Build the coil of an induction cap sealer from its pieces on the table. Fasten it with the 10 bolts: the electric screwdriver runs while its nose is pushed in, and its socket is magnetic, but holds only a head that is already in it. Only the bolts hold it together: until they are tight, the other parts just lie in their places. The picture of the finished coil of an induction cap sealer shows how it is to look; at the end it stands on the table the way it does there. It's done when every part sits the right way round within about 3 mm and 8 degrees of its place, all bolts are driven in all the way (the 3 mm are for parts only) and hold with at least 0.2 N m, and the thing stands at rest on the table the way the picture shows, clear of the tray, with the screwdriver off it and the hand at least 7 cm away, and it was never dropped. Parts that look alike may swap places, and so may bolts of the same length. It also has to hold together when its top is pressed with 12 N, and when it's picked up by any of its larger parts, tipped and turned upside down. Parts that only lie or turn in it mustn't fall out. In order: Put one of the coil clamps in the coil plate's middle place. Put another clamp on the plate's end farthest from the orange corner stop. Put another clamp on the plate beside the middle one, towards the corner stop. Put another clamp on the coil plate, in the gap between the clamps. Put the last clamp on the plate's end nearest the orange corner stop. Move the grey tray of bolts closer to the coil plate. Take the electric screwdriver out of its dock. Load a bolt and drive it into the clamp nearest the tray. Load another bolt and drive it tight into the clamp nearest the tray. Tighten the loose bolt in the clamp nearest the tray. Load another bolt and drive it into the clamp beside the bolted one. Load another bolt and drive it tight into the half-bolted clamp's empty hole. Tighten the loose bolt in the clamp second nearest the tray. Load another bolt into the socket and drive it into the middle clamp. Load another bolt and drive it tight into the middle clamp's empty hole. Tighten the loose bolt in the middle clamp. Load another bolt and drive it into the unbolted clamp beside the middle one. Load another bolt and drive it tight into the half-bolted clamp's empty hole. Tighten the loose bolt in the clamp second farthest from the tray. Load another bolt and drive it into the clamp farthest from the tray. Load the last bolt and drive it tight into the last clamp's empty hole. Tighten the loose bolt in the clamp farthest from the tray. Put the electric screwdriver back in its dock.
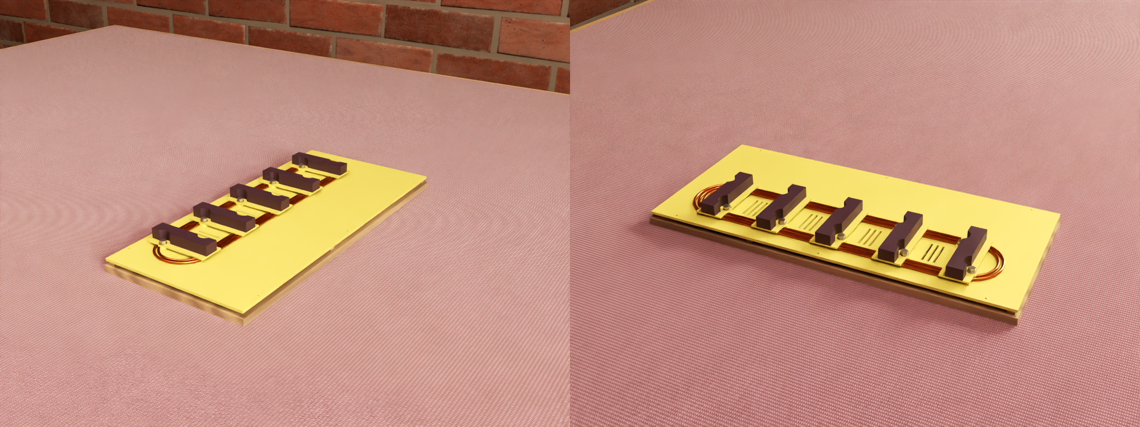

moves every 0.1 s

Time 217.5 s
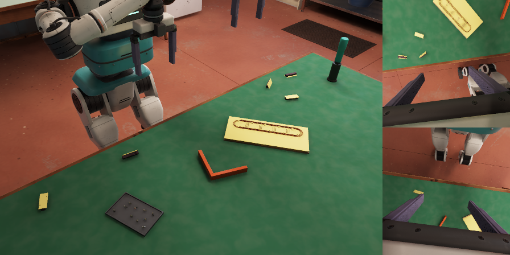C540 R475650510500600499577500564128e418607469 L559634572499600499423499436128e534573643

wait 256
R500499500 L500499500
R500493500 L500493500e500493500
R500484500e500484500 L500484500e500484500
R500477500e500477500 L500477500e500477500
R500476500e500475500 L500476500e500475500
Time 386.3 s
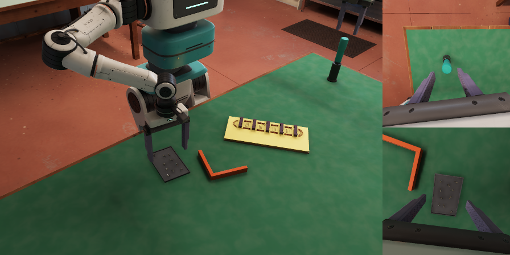C540 R488703459499600501413500451116e418609459 L676657606501600500574499433064e611607641

L501504500
L502509500
L502516500
L501522500
L500528500
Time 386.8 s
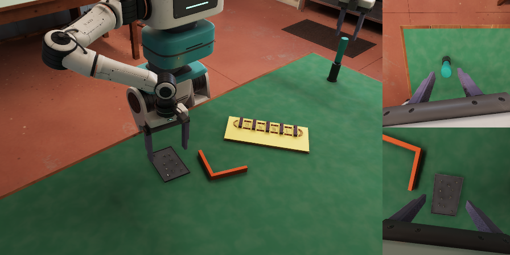C540 R488703459499600501413500451116e418609459 L676665606501600500574499433064e611608642

L500532500
L500531500
L500527500
L500520500
L500515500e500499501
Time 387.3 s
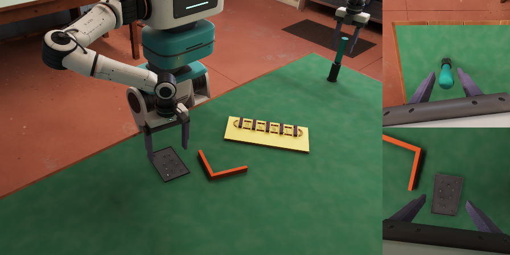C540 R488703459499600501413500451116e418609459 L676679606501600500574499433064e610611643

L500511500
L501506500
L500503500
hold
L500500500500500500460
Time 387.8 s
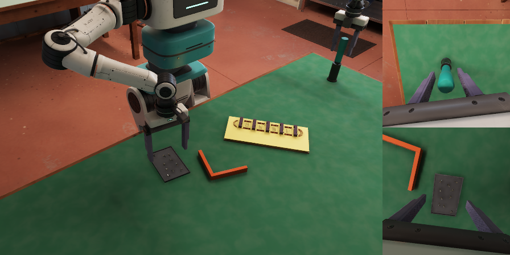C540 R488704459499600501413500451116e418609459 L676682606501600500574499433064e610610643

L500500500500500500460
L500500500500500500460
L500500500500500500460
L500500500500500500490
L500500500500500500490
L500500500500500500490
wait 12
R500501500500501500460 L500499500
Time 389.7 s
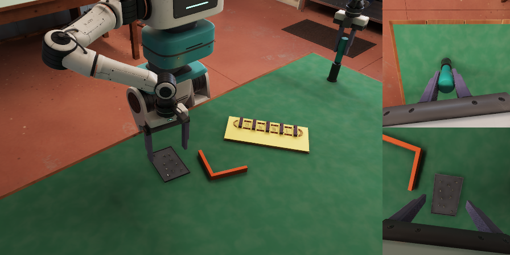C540 R488704459499600501413500451116e418609459 L676682606501600500574499433035e610610643

R498504501500505500460 L500495499
R496507503500510500460 L500488499
R494511504500515500500 L500479500
R493513504500517500460e499502501 L500470500
R493512504500516500460 L499464501
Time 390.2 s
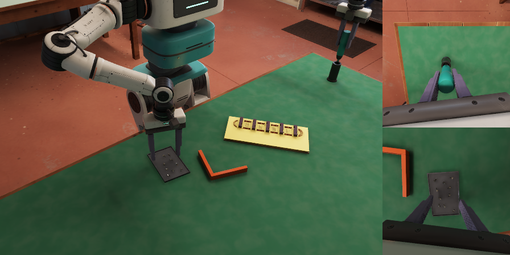C540 R485709461499600501404499473076e417611460 L676671606501600500574499433035e610609643

R494509503499513500460 L499461502
R496505502500507500460 L499462501
R499502501500502500460 L497466497500501501500
R500501500500501500460 L491473491499503501500
R500500500500500500477 L483480485499505502500
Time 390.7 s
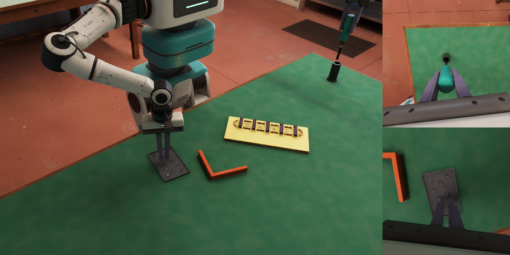C540 R484711462499600501402499483007e416612460 L673654604499600499572500431035e611606641

L474488478499508504500
L468495471498510505500
L465501467497511506500
L464504466496512506500
L462505465496513506500
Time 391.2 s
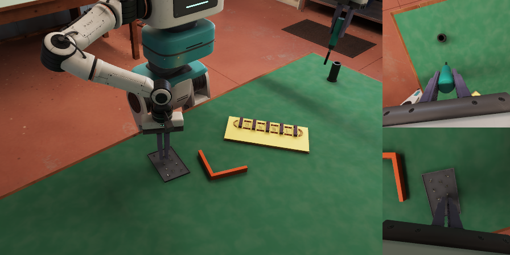C540 R484711461499600501402499482007e416611460 L656653587490599496557502418035e611606641

L461505464496513506500
L461506464496512506500
L461506465495512506500
L460506466495512506500
L460506466495512506500
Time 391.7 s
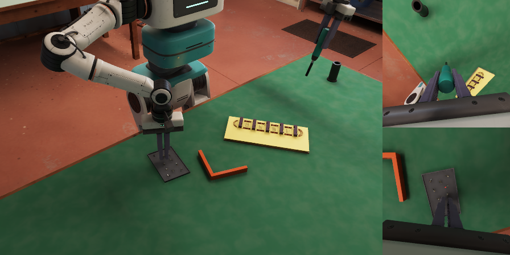C540 R484711461499600501402499482007e416611460 L634657568478597492536500407035e613609638

L462505465495512506500e505503487
L463505465494512505500
L463505467494512505500
L462505468494511505500
L462505467494511505500
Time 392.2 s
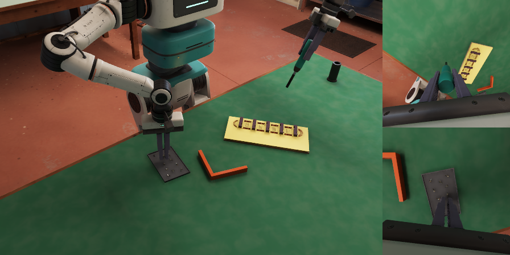C540 R484711461499600501402499482007e416611460 L613660549467594488515492401035e615612630

L461505467493511505500
L461503467493512505500
L461502468493511505500e504506478
L462502467492511504500
L462502466492511504500
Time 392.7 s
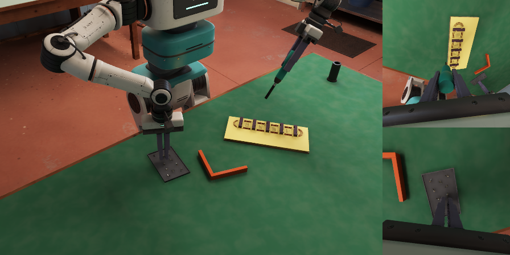C540 R484711461499600501402499482007e416612460 L592662531457589484494479402035e618616617

L462503465492511504500
L462504464492510504500
L462504465492510505500
L463504465491510504500
L462503465491510504500
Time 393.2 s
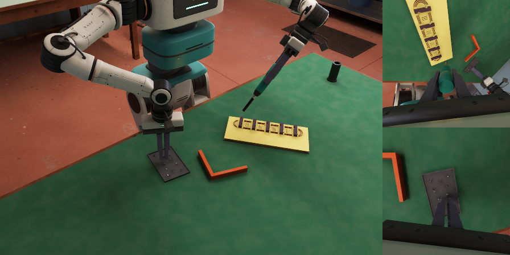C540 R484711461499600501402499482007e416612460 L573665513448583481479465409035e617623599

L461503466491510504500
L462504467490510504500
L463504467490509503500e489509471
L463503467490509503500
L464502468490509503500
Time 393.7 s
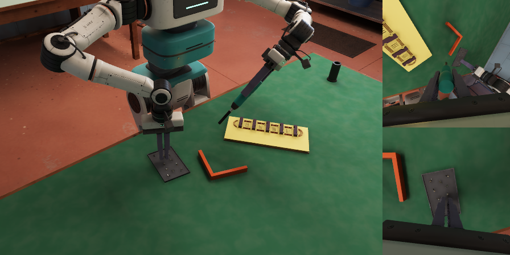C540 R484711461499600501402499482007e416612460 L550667493438575477464447423035e611629581

L468503471491507503500
L474503475493506503500
L482502483495504502500
R500500500 L489501490496502501500
L496499496
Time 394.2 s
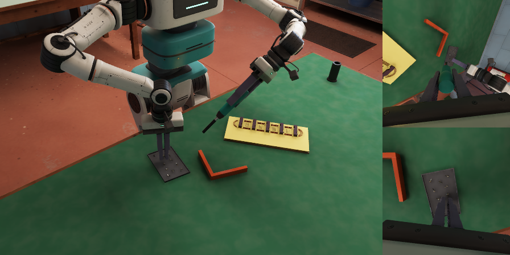C540 R484711461499600501402499482007e416612460 L539669482433571475460438432035e604633571

hold
hold
L500499500
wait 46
R500501500
R500502499
R500504499
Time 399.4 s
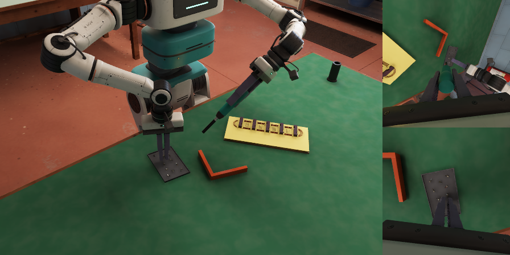C540 R484711461499600501402499482007e416612460 L539669482434571475460438432035e604633571

R500505499
R500506499
R500507499
R500507499
R500506500
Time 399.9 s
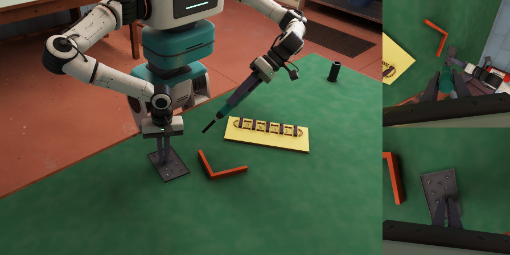C540 R484715461499600501402499482007e417613460 L539669482434571475460438432035e604633571

R500504500
R500503500
Re503497499
hold
hold
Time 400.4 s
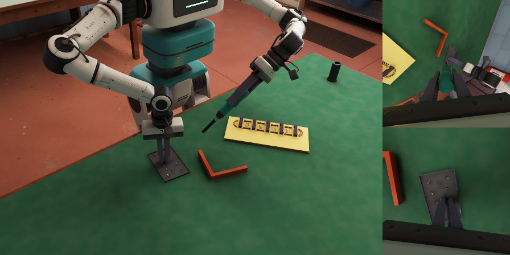C540 R484716461499600501402499482007e418613459 L539668482434570475460438432035e604633571

R499501500500500500497 L500500500
hold
hold
R499501500500500501497
hold
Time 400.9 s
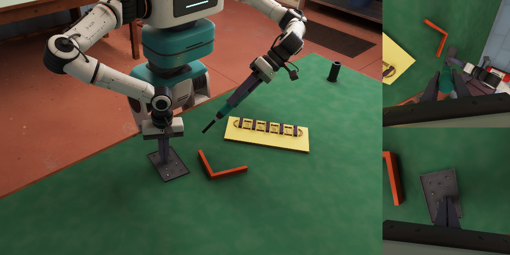C540 R484716461499600501402499482001e418613459 L539669482434571475460438432035e604633571

hold
R499501500500501500505
hold
hold
hold
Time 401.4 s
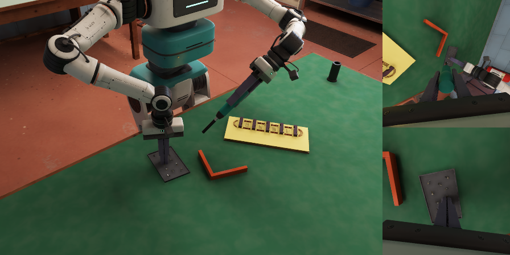C540 R484716461499600501402499483002e418613459 L539669482434571475460438432035e604633571

hold
hold
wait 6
R500498500
R500495500500499500500
R501490501499495499500 L497499499
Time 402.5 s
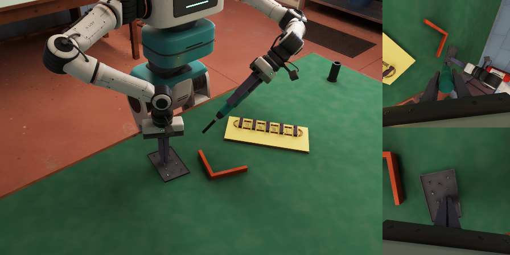C540 R484714461499600500402499481002e418613459 L539669482434570475460438432035e604633571

R502487501497489499500 L494499498
R504487501494480498500 L488499497
R506487501491471497500 L484500495
R508488502490463494500 L481499494
R510490503490458492500 L481498493
